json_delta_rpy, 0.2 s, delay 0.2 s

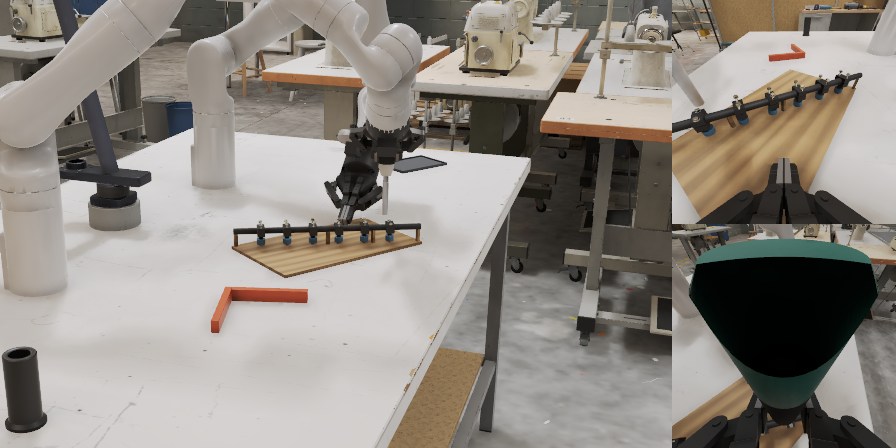R 533 65 940, -19 73 -65, 97 25 0, 30. L 435 138 789, 1 -82 -58, -100 -1 -1, 0. Camera 946 -1485 1326, -30 90 -31, 95 32 1

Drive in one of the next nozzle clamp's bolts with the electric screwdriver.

{"right": {"position": {"x": -8.4, "y": -9.4, "z": 0.1}, "grip": 0.00}}
